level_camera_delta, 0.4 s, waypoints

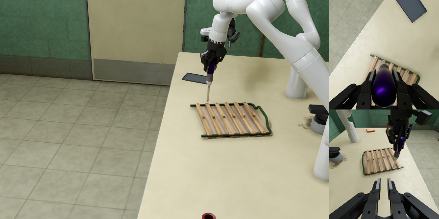R 326 635 1847, -10 56 -83, -99 0 12, 15. L 228 671 1642, -10 98 18, 86 0 51, 36. Camera 884, 1 48 88, 100 -3 0

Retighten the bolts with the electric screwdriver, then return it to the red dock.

R500500500 L499501499500500500464
